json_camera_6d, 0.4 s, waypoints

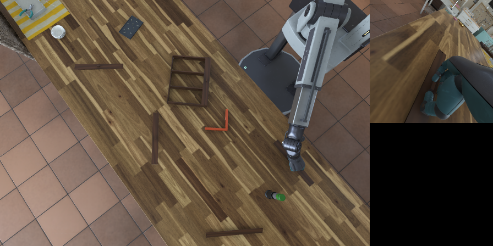R 625 230 1405, 2 21 98, 60 78 -18, 10, tips 17 27 104, 18 68 105, 7 37 86, -9 32 78, -18 32 70. Base. Camera 1434, -2 -21 -98
{"arm": {"position": [0.625, 0.230, 1.405], "rotation": [0.803, -0.586, 0.112, 0.596, 0.782, -0.183], "gripper": 0.010, "thumb": [0.017, 0.027, 0.104], "index": [0.018, 0.068, 0.105], "middle": [0.007, 0.037, 0.086], "ring": [-0.009, 0.032, 0.078], "little": [-0.018, 0.032, 0.070]}, "base": [0.000, 0.000, 0.000]}

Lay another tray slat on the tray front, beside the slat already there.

{"arm": {"position": [0.625, 0.230, 1.405], "rotation": [0.802, -0.586, 0.112, 0.597, 0.782, -0.182], "gripper": 0.002, "thumb": [0.017, 0.032, 0.104], "index": [0.019, 0.060, 0.104], "middle": [0.007, 0.037, 0.086], "ring": [-0.009, 0.031, 0.078], "little": [-0.018, 0.033, 0.071]}, "base": [0.000, 0.000, 0.000]}
